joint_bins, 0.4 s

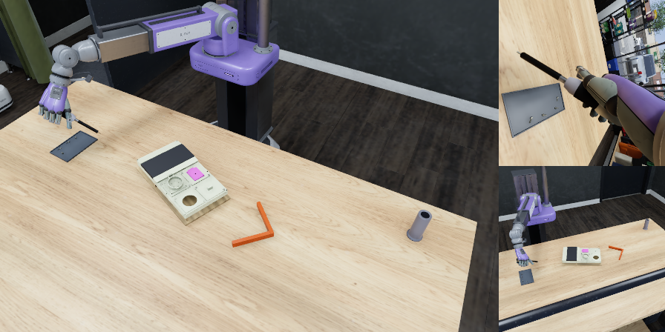R joints 19 96 173 12 -61 -60, 776 -219 131, 10 -39 -92, 86 49 -11, 0, tips 64 96 78, 21 46 87, 5 37 82, -11 36 79, -28 40 75. Torso joints 520. Base. Camera 1409 915 1021, -62 -34 -71, -49 87 1

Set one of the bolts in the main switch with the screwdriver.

97 135 113 92 140 140 0 128 128 128 128 128 128 128 128 128 128 128 128 128 128 128 128 128 128 128
